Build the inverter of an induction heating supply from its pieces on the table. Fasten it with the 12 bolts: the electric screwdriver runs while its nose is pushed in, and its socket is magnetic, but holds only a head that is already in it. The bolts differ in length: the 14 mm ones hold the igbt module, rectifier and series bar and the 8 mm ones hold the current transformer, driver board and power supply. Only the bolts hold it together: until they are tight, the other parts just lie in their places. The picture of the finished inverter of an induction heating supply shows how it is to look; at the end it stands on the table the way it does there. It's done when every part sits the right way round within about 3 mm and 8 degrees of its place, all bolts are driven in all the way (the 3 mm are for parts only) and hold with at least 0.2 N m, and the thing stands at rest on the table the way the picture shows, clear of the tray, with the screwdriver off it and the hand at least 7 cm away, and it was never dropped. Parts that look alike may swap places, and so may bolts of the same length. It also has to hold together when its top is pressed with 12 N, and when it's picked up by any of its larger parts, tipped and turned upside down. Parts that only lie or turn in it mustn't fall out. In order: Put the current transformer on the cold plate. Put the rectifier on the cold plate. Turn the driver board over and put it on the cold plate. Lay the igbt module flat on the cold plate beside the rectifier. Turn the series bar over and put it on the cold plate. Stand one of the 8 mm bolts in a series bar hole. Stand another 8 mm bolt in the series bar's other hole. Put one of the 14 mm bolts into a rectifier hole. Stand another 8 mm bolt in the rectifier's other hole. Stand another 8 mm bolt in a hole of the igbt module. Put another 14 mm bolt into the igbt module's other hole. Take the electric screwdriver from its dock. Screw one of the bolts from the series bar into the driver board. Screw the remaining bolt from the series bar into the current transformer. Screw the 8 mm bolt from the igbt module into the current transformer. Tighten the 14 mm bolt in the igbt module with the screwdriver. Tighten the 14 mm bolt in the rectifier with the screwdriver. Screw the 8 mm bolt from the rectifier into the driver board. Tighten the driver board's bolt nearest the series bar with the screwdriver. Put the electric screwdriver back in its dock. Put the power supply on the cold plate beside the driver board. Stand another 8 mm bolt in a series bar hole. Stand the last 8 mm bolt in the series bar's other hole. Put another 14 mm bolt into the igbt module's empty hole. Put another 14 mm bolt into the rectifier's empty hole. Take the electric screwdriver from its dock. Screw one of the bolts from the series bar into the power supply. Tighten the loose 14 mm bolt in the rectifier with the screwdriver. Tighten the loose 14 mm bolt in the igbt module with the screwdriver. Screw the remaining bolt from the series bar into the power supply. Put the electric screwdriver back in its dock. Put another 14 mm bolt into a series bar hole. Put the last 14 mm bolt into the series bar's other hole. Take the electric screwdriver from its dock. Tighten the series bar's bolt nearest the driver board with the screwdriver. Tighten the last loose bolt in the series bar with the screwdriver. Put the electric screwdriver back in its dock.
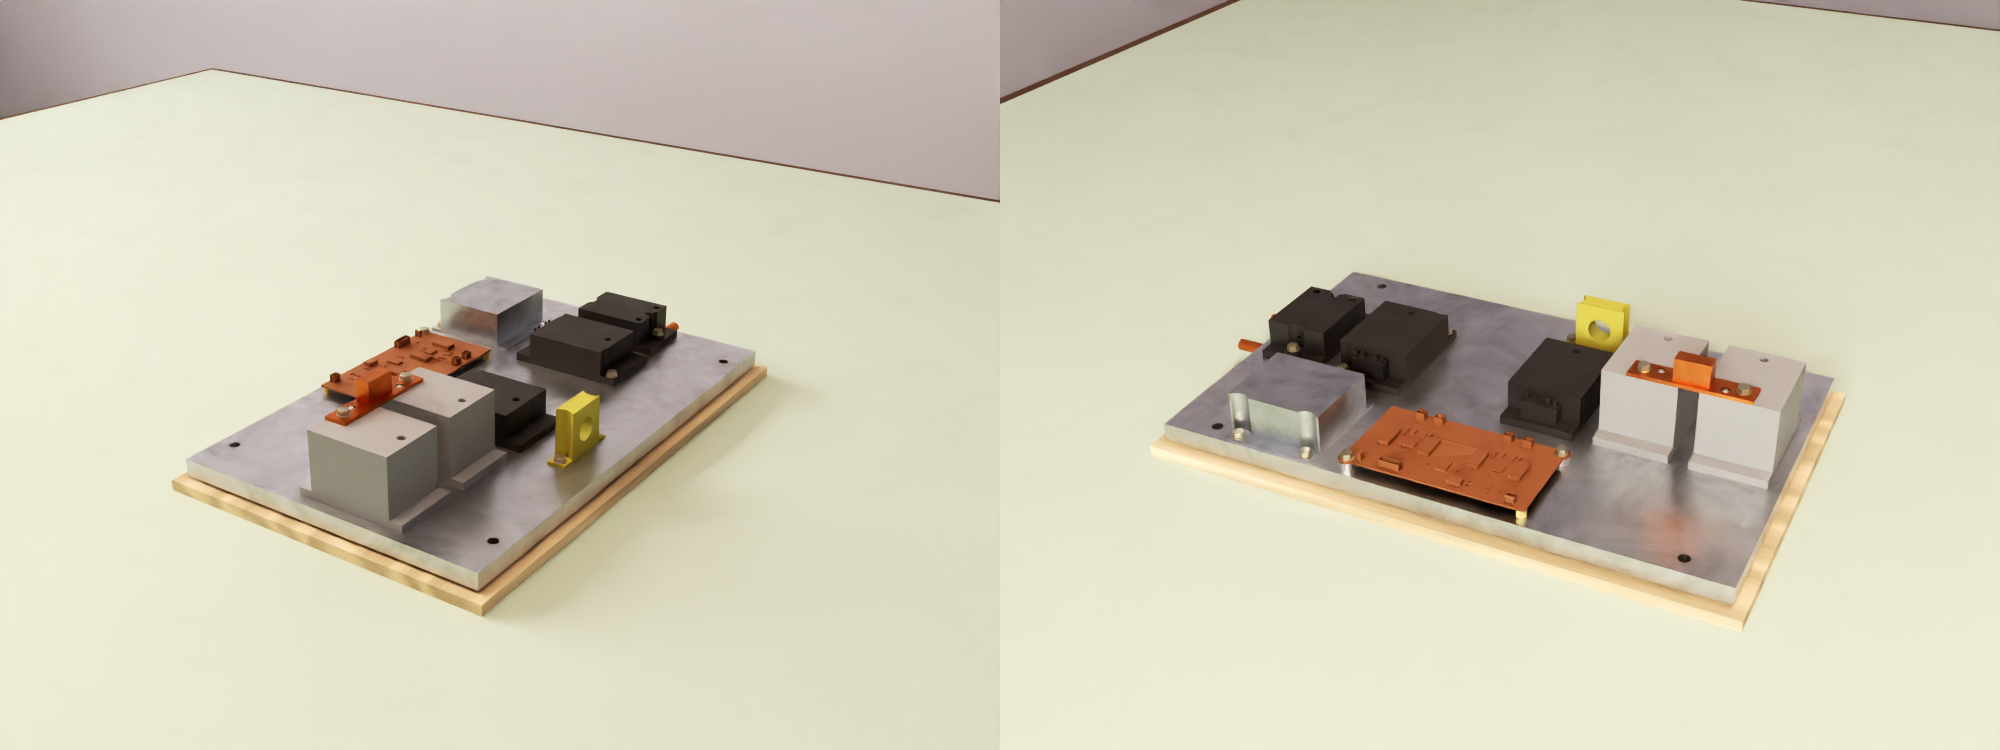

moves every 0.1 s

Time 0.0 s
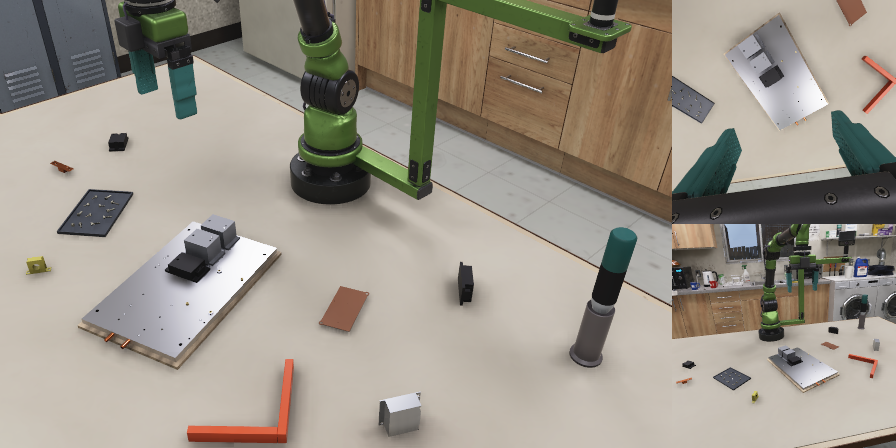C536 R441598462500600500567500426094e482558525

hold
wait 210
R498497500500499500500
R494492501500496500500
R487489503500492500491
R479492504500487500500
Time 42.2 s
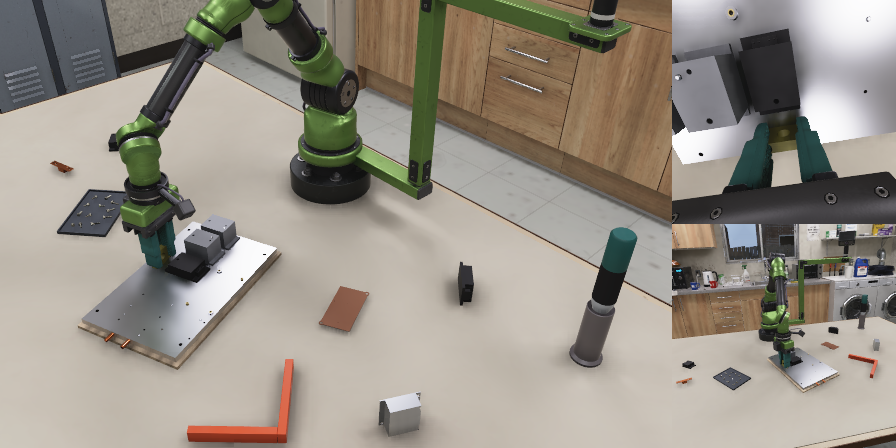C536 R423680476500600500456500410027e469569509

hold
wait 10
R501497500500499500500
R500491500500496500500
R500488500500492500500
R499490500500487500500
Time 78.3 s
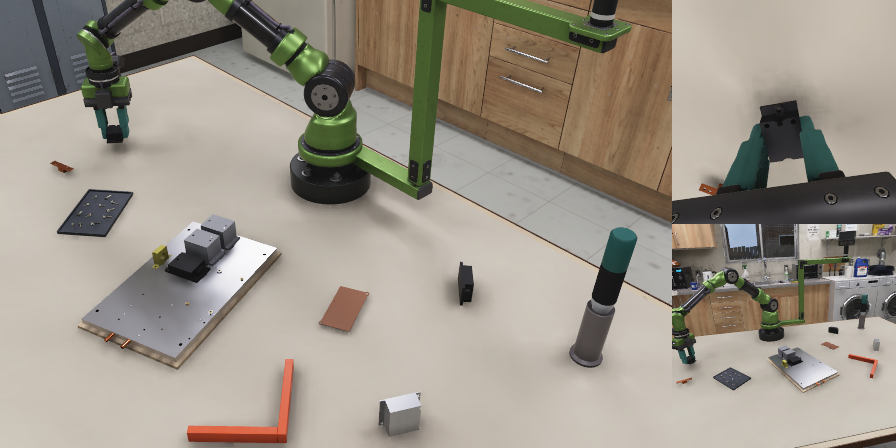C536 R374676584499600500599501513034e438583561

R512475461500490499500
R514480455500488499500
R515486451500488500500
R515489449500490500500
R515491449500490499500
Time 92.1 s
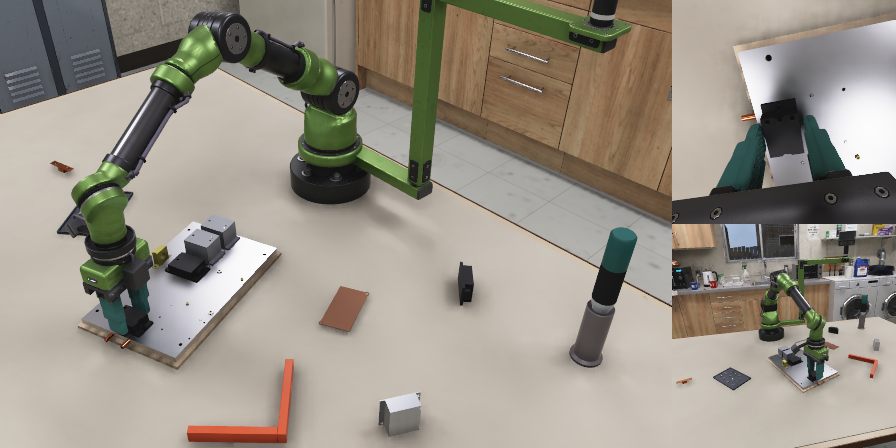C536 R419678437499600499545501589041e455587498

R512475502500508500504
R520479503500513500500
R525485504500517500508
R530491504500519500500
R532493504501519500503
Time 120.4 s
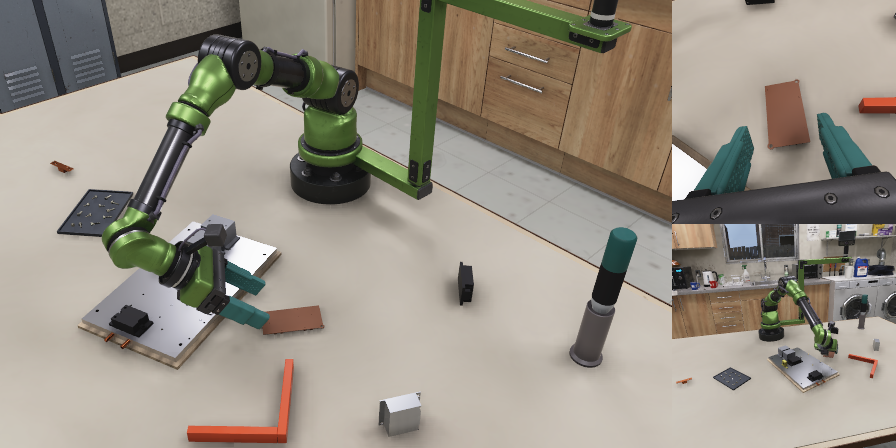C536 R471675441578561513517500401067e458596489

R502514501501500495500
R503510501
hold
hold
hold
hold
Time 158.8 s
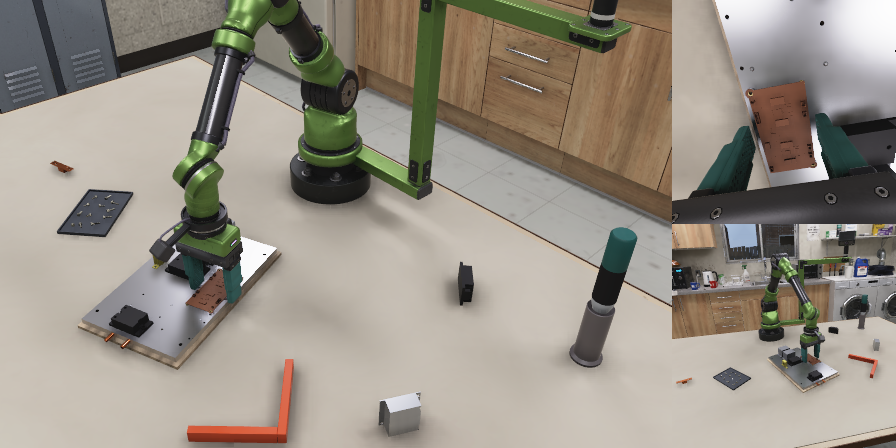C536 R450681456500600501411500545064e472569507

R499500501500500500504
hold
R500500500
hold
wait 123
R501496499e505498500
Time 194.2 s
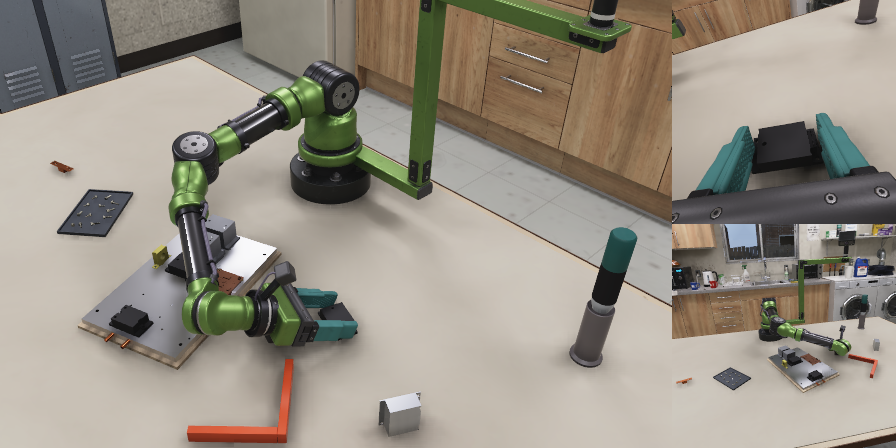C536 R503681442584538538541500409071e440640494

R500499500
R497492499
R494484497
R494483497498500505500
R497486499495500510500
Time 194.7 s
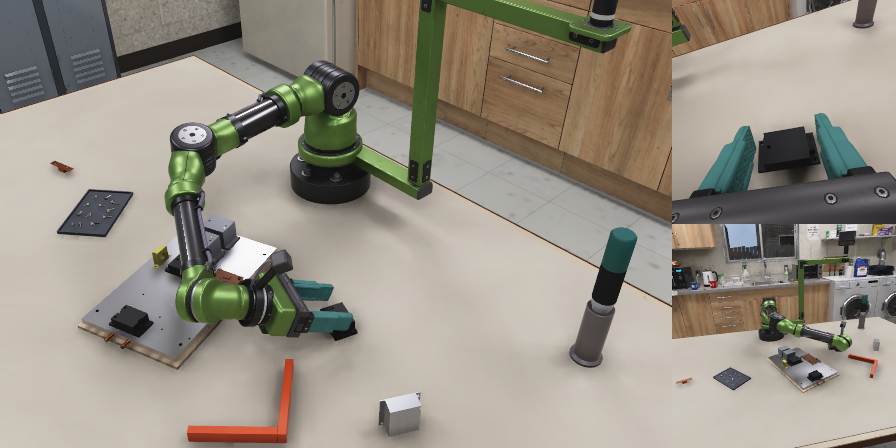C536 R501675441582543537541500409063e439636495

R498491500494500514500
R499494500493500516503e496478505
R500496500493500516500
R500498500493500516504
R500499500492500516500
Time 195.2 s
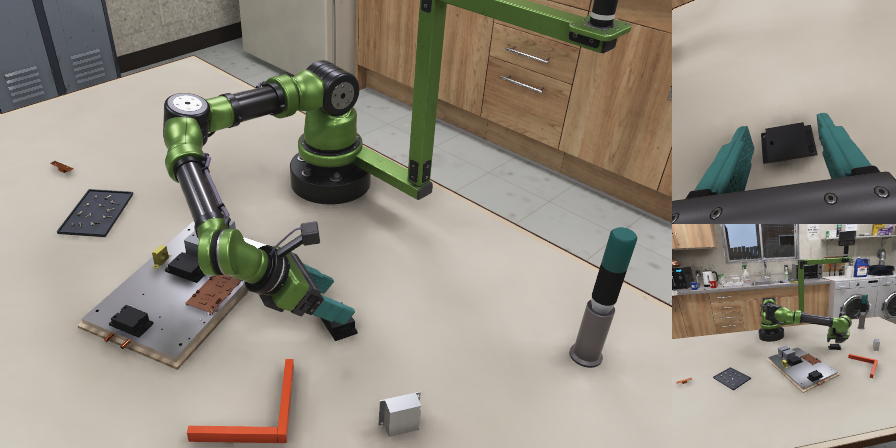C536 R500673441565570530541500409067e438623497

R501499500492500516500
R501499500493500516500
R500500499493500516500
R500500499493500517500e506479501
R500500500493500517505
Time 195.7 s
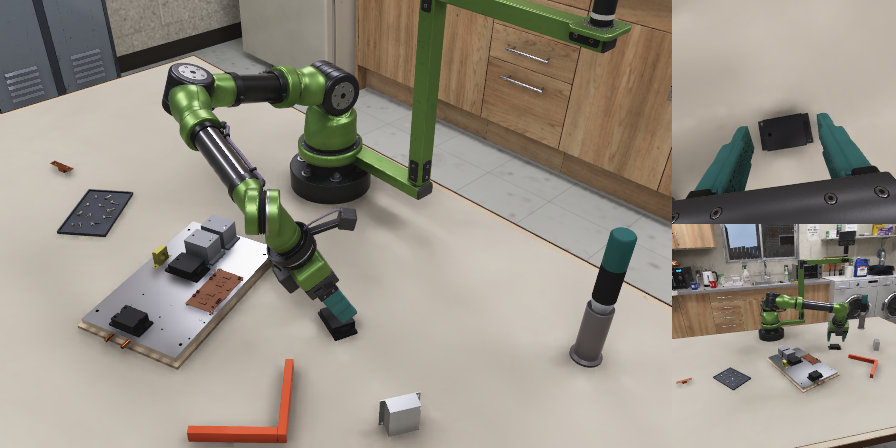C536 R501673441541589518541500409067e440611498

R500501500492500516500
R499502500493500516500
R500502500493499516500
R500502500493499516497
R500504500493500516500
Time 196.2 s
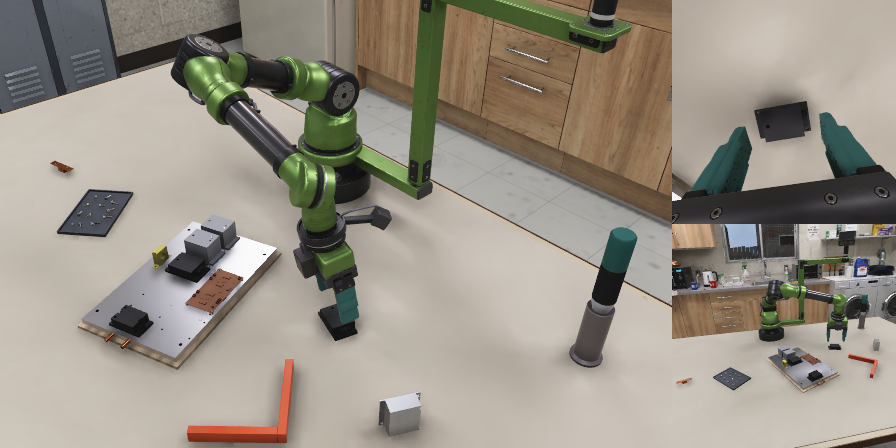C536 R501674441512599506542500409072e446599498

R500506500494500514500e513488496
R500509500496500510507
R499513500498500505500
R500510500499500502500
R500504500
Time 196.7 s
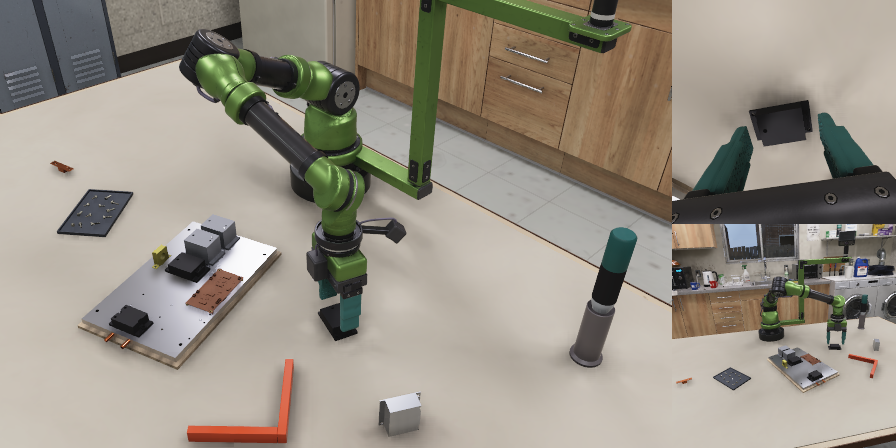C536 R501678441499600500542500409069e451596495

hold
hold
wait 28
R500503500
R500509500
R500513500500499500500
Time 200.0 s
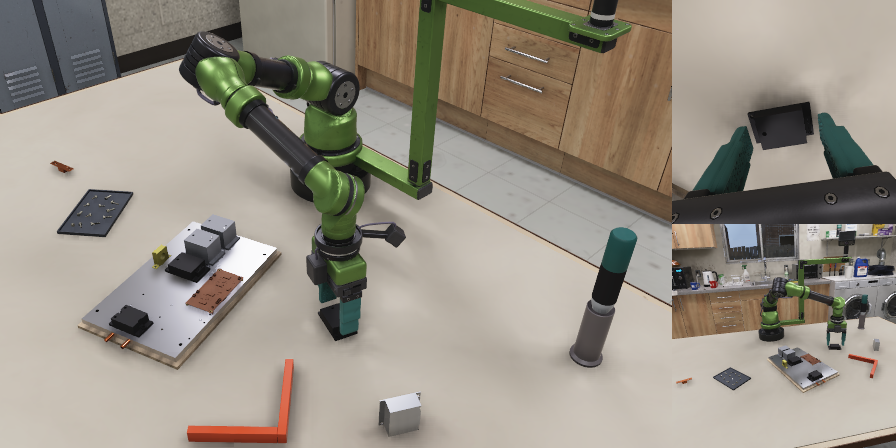C536 R500681441499600500542500409069e451597495

R500512500
R500509500
hold
hold
R500500500500500500460
R500500500500500500460
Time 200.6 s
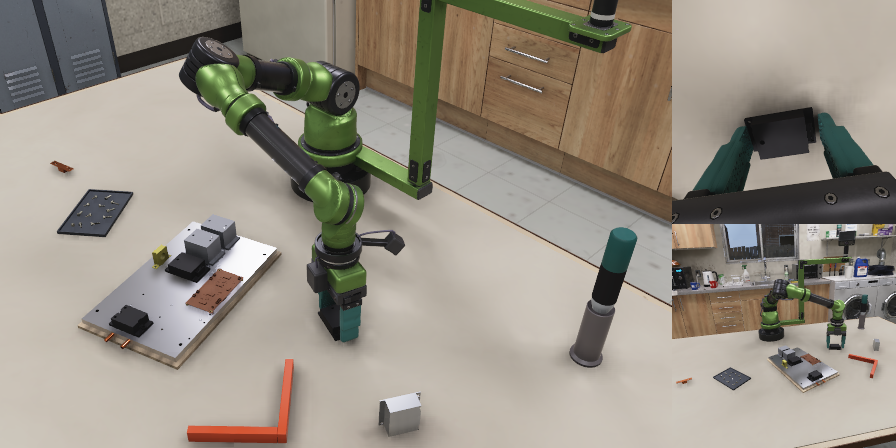C536 R500684441500600500543500410069e450599494

R500500500500500500460
R500500500500500500460
R500500500500500500490
R500500500500500500490
R500500500500500500490
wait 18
R500499500
R499492500
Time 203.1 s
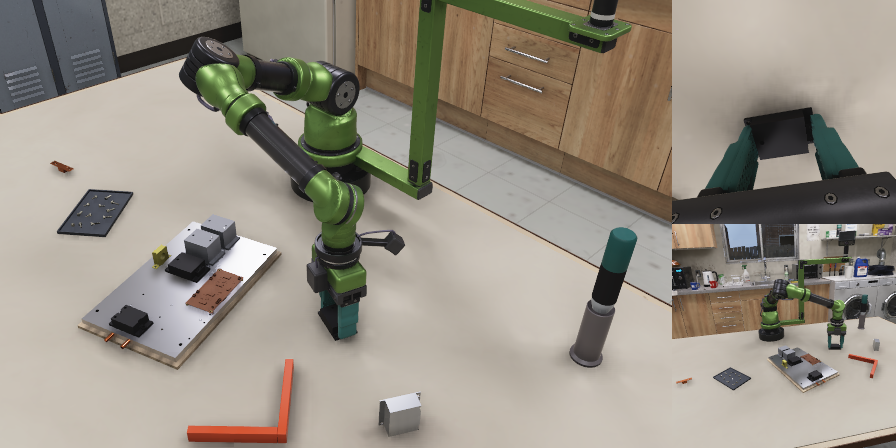C536 R500684441500600500543500410054e450599494

R497483500500499500500
R485477501500495500500e492490514
R470475503500490500500
R458479504500488500500
R453485504500487500500
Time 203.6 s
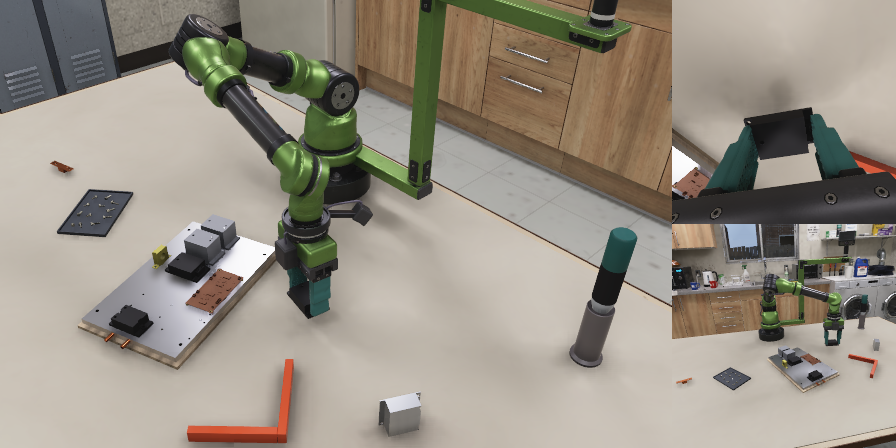C536 R486672442500600500556500417054e446593503

R450490504500488500500
R450493505500489500500e484499524
R449495505500489501500
R449496504500489501500
R448498504500489500500
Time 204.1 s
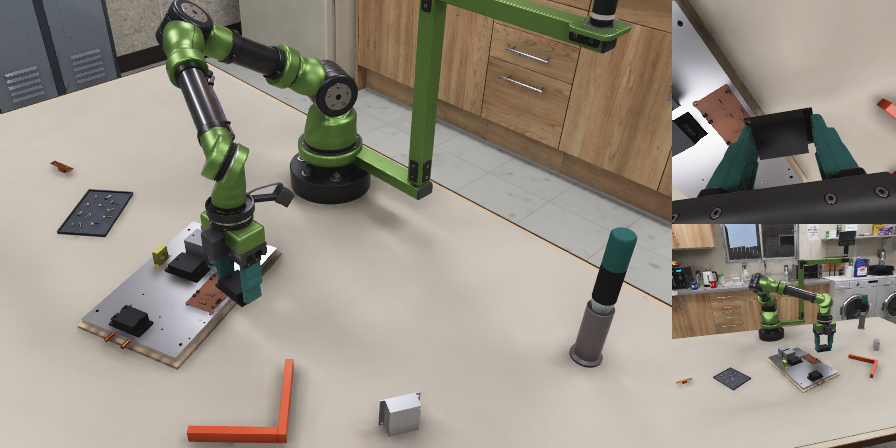C536 R459669444500600499572500430054e438591516

R449499504501489500500e489505515
R449501504501489501500
R449502504500488501500
R451506504500487500500
R455510504500487500500
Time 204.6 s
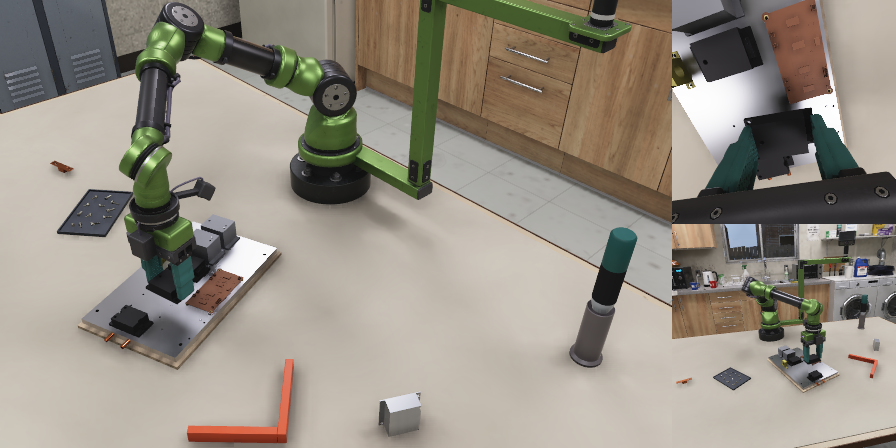C536 R432671447500600500585500448054e433595522

R468514504500489501500e491514504
R482517503499493501500
R494516500
R499512500
R501506500
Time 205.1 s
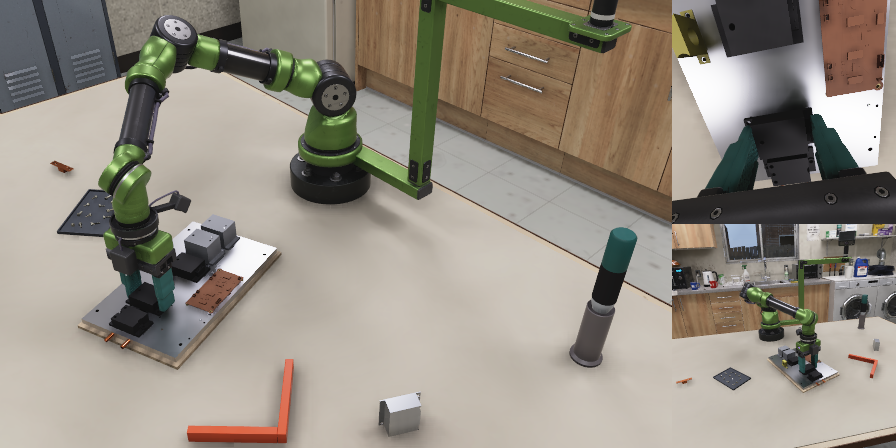C536 R425678448499600500590501455054e430600523

R500502500
hold
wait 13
R500501500
R501503500
R501504500
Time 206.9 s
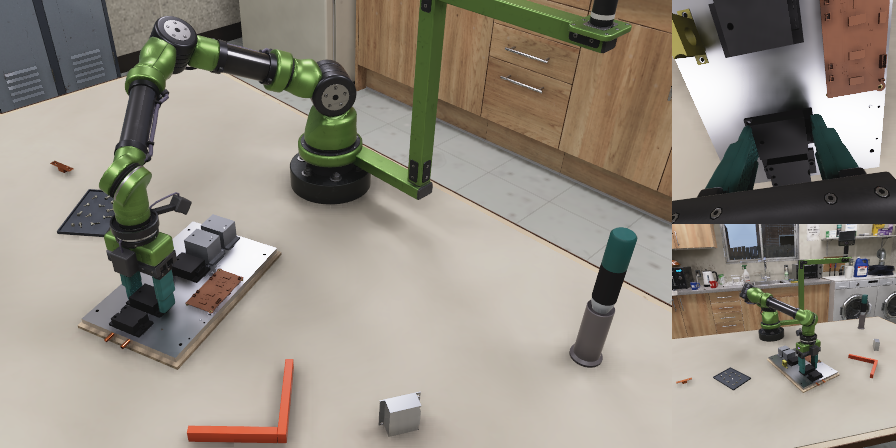C536 R425679447499600500589501455054e429601523

R500503500
hold
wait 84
R500500500500500500514
R500500500500500500507
hold
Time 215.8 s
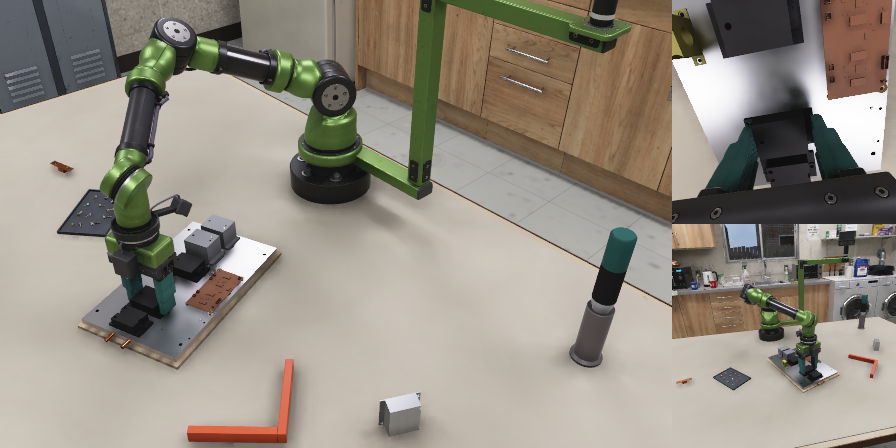C536 R425680447499600500589500455057e429601523

hold
R500497500
R500488500
R498477504
R493468512499500501500
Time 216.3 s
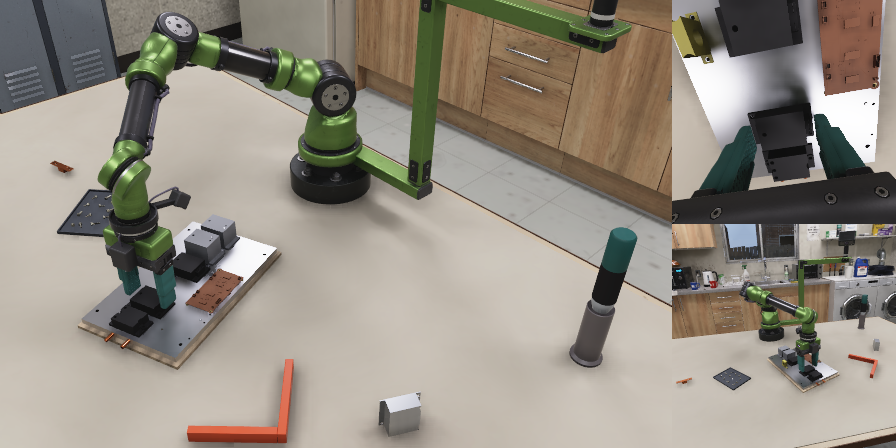C536 R425675448499600499589501455061e430598524

R487466521499501501503e503480526
R480472532498501501500
R475480539497501501505
R473486542497501502500e502489544
R473490543498501502506
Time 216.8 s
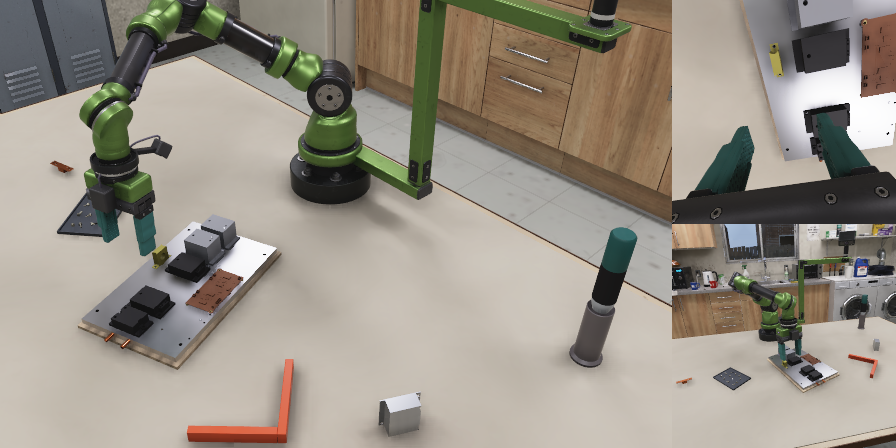C536 R414661465496600495589501454066e432589543

R472492544498501501500
R471493544498502501500e505497538
R471495544
R472497544499501501503e516486525
R472498544498501501500e530465507
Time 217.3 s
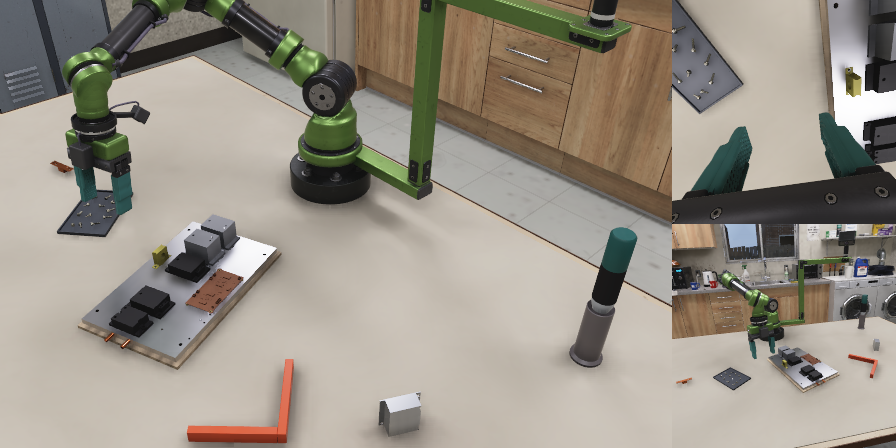C536 R399658489494599491588501452070e436585562

R471497544498501501500e534461495
R470495545498501502500e527471493
R471497545498501502503e518483496
R472499544498501501500e510492499
R472500544498501501500e503497501
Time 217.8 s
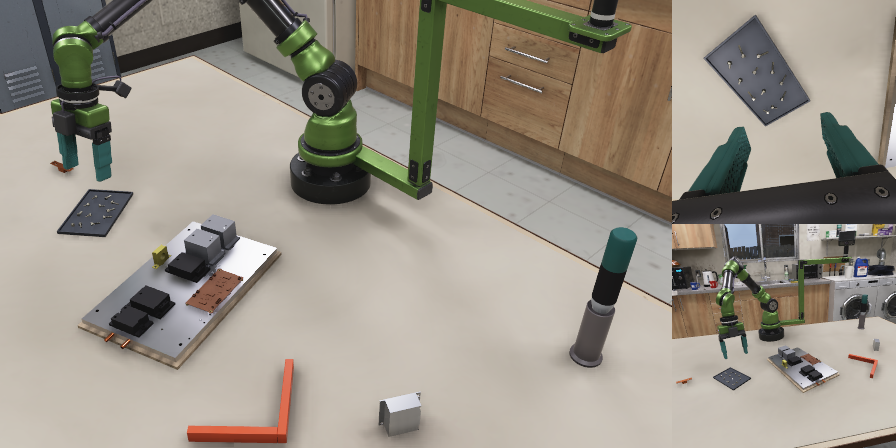C536 R383657513492599487587501450073e448572561

R472500544498501501500e499501503
R472501544498501501500e495505504
R472503544498501501500e492508505
R472505545498501502505e490510504
R472505545498501502500e488512503
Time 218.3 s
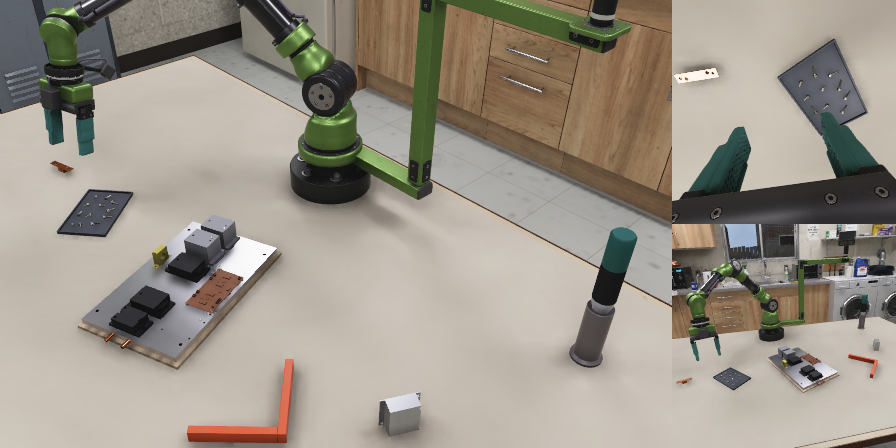C536 R368658537490598483586500449073e445575563

R472507545498501502500e485516503
R472510544497502502500e482520503
R475515541497502502504e481523503
R479522533498501502497e481524503
R485526524e484522502
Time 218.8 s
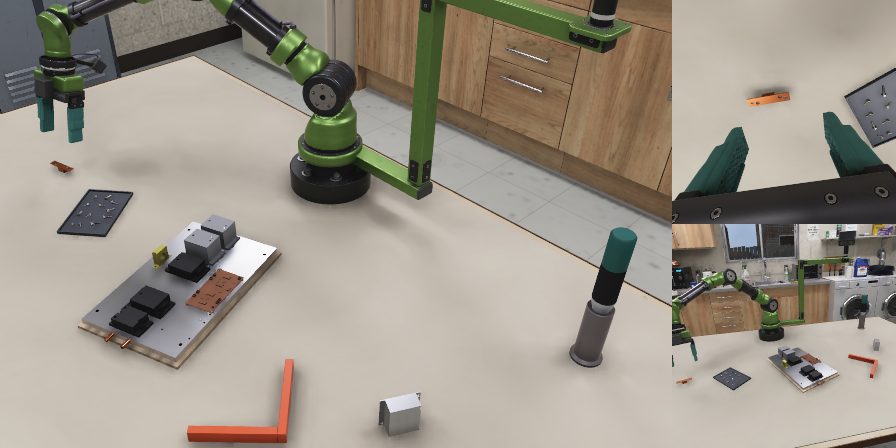C536 R354665559487597479585500447078e436586564

R491524512e488516498
R496517504500500501507
R499508500
hold
hold
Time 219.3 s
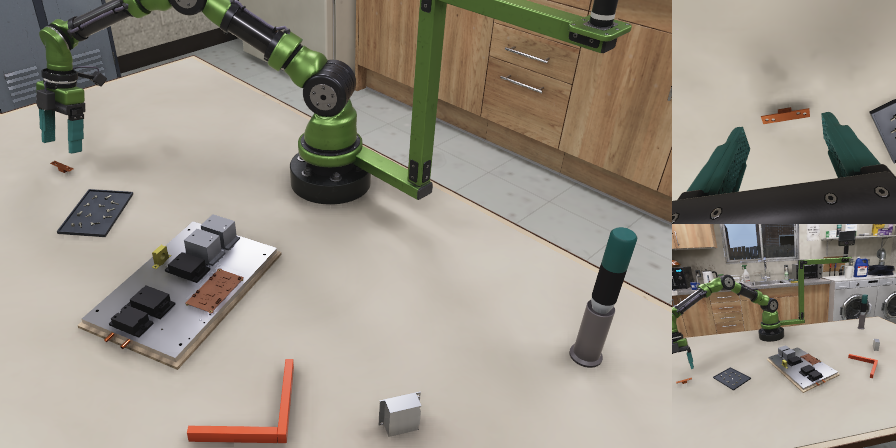C536 R352672562486597478585501447075e433591564

hold
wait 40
R500503500e499501496
R500510499
R500518498e494507493
R499521499500501500500
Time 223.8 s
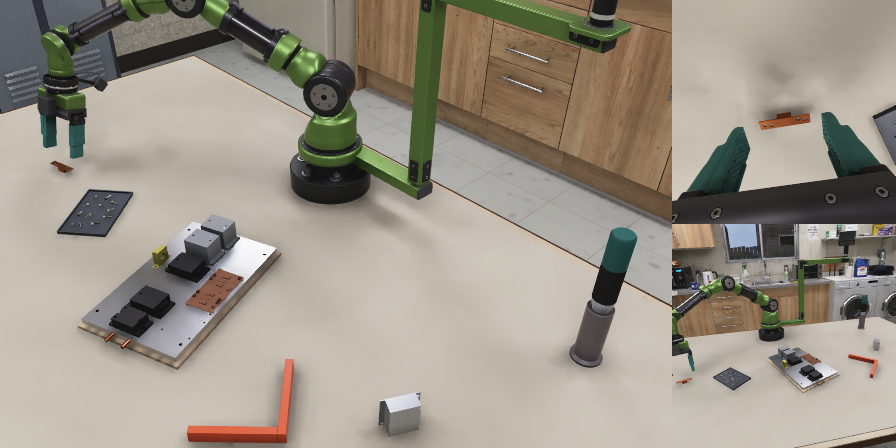C536 R352676562486597479585501447075e431592562

R499520498
R499516499
R499510499
R499505499
hold
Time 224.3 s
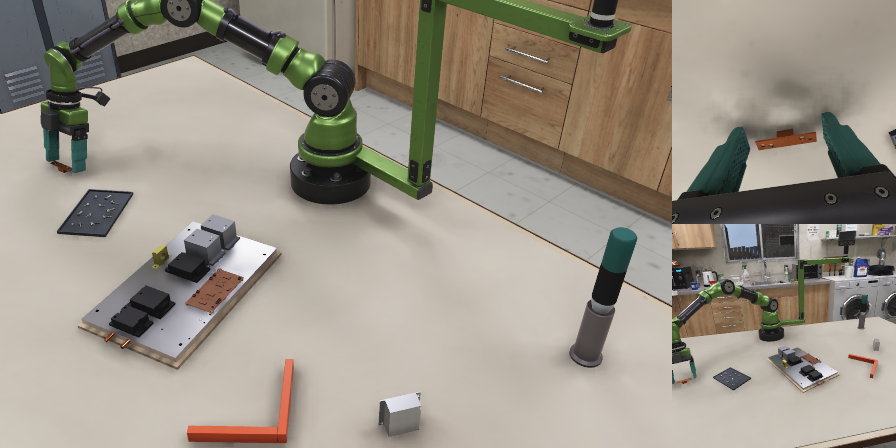C536 R351683561486597479584501446075e429595562

hold
R500499500500500500460
R500499500500500500460
R500500501500500500460
R500500501500500500460
R500500500500500500490
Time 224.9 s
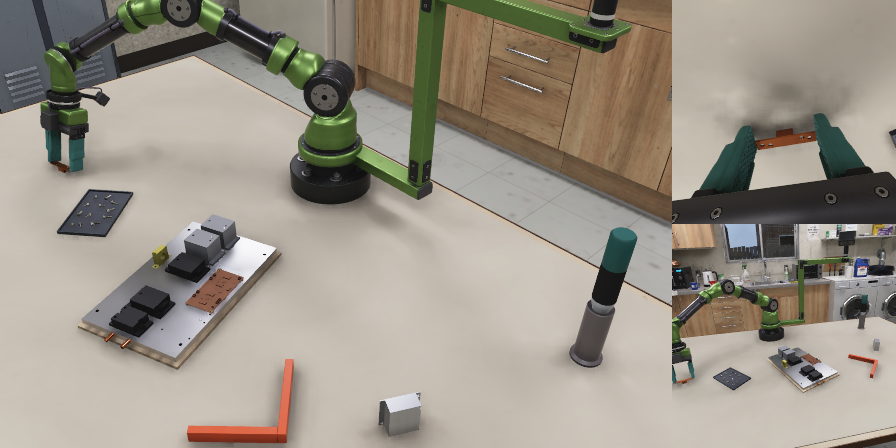C536 R351683561486597479584501446060e429595562

R500500500500500500490
R500500500500500500490
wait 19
R501497500500500499500
R502491500502500498500
R504486500506500497500
R509488500510500494500
R513492499513500491500
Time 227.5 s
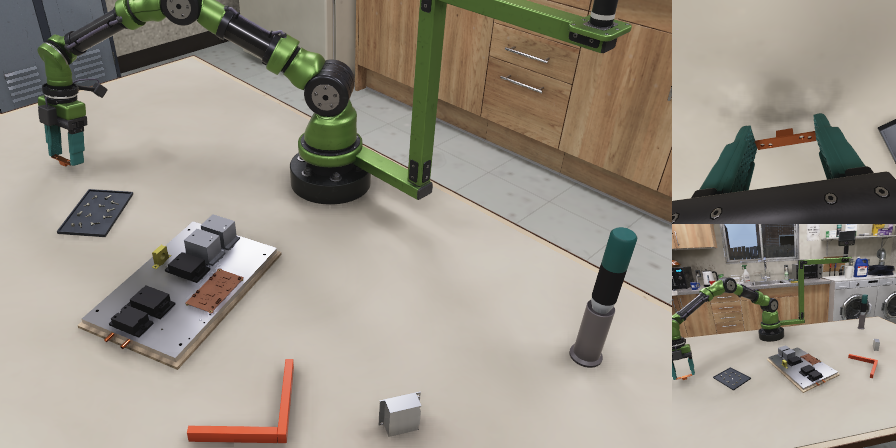C536 R354679561491599487584501446060e430593558

R515494499514500490500
R516495500515500490500
R518496501515500490500
R519496501515500490500
R521497501515500490500
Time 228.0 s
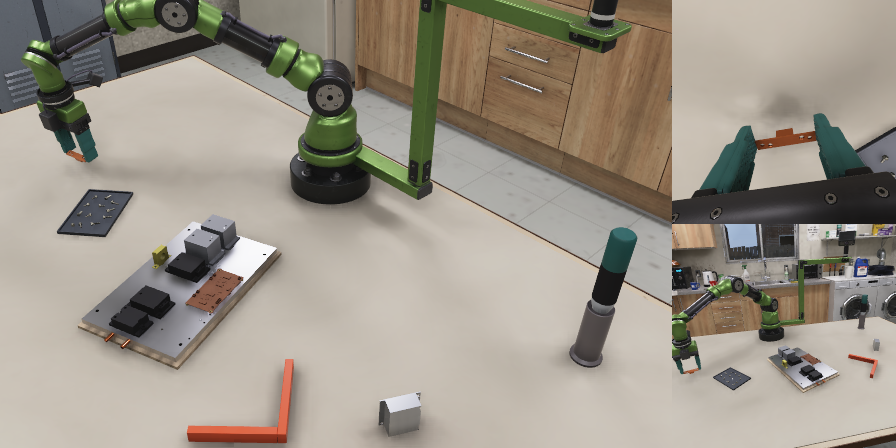C536 R363676562509599514584500446060e430592546

R522497500515500490500
R523498500515500490500
R523499500515500490500
R522499500515500490500
R522499500515500490500
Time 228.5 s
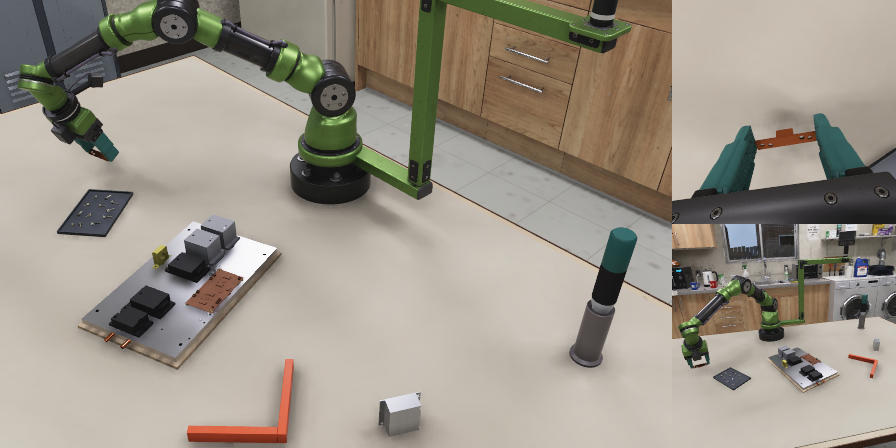C536 R374675562525588540584500446060e431592534

R522500500515500490500
R522501500515500490500
R520501500515500490500
R519501500515500490500
R517501499515500490500
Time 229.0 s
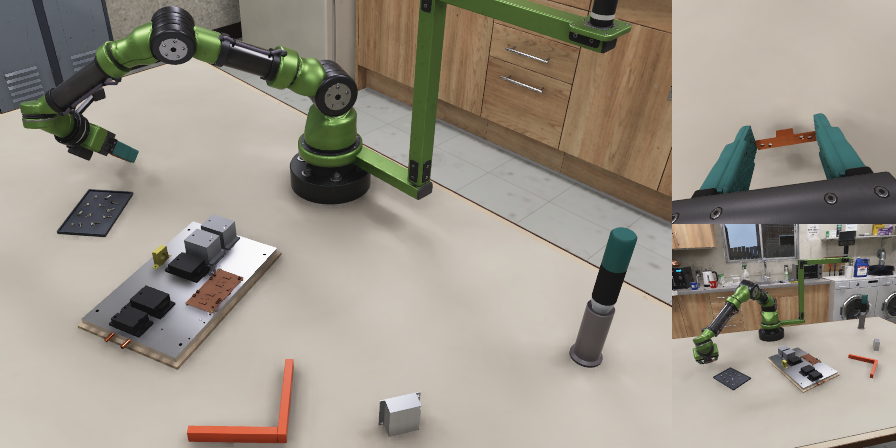C536 R386675562539568562584500446060e430598524

R515502499515500491500
R513504500515500491500
R511506500512500492500
R508509499509500494500
R504510499505500496500
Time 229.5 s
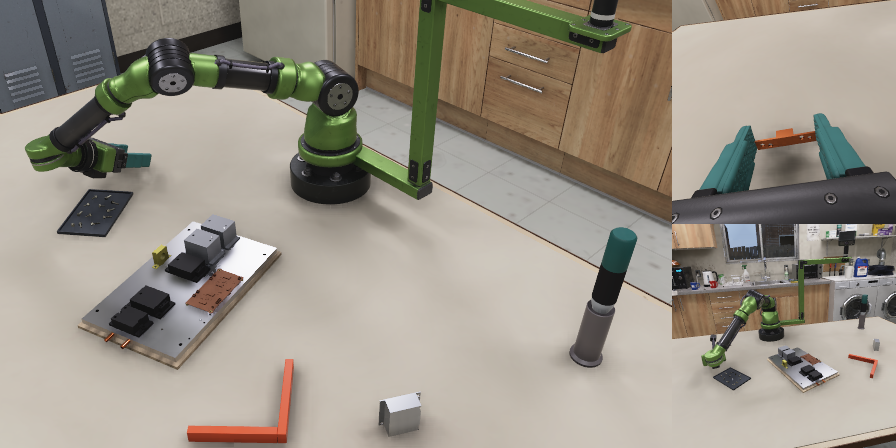C536 R392678561548545576584500446060e429609516

R502510500
R500508501
hold
R500501500
hold
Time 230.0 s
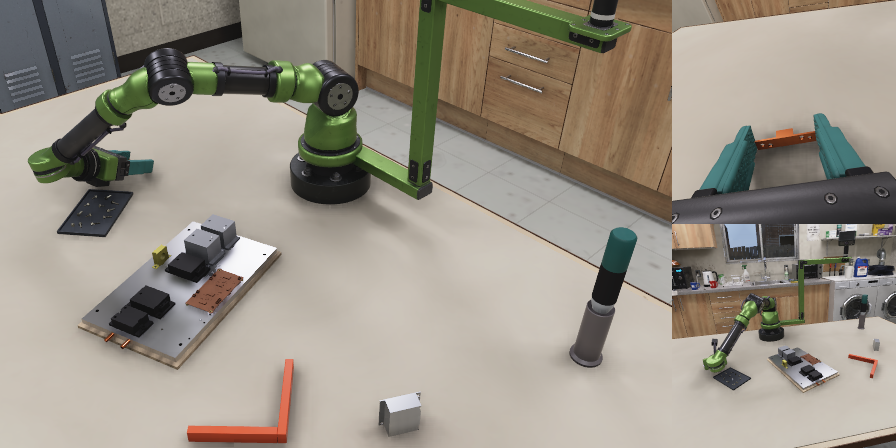C536 R393681561548543576584500447060e428612516

hold
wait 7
R500502500500500501500
R500504500498500502500
R500504500
hold
